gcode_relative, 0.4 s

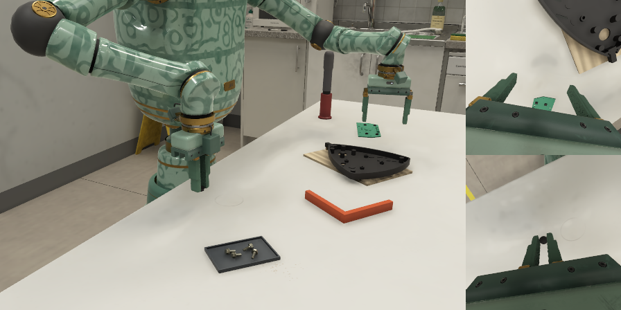R 281 -356 60, 0 2 -100, 15 99 2, 15. L 522 241 87, 0 -1 -100, -95 -30 1, 100. Base. Camera 783 -1113 455, -46 82 -34, 87 49 0

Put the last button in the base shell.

T1 G91 G1 X40.5 Y79.6 Z2.4 A1.6 B-1.6 C17.4 S0.3
